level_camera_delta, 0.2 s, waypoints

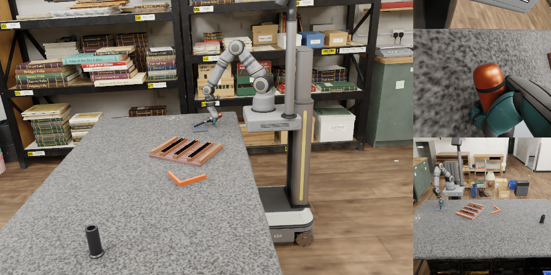R 1 729 2121, -18 93 34, 37 38 -85, 0, tips 13 27 101, 17 35 103, 4 36 101. Base. Camera 743, -2 36 93, 100 6 0

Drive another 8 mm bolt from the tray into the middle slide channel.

R496499499500500500500t501511498i497485491m500500500
